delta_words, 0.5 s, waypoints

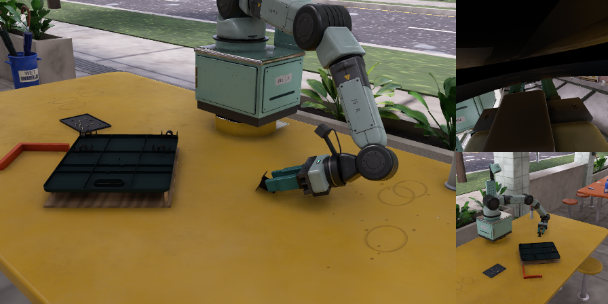R 116 450 903, -86 37 36, -38 0 -92, 35. Camera 479, 1 39 92, 100 -2 0

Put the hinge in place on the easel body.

R left 10 down 7 away 4 ccw 1 close 26
